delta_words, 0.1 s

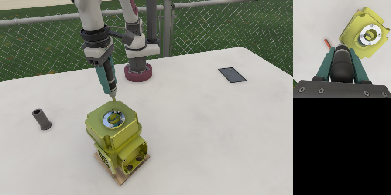R -123 297 408, 2 100 6, -28 6 -96, 36. Camera 561, -2 65 76, 100 4 0

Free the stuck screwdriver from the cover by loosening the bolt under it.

R away 2 tipaway 1 tipright 1 close 10
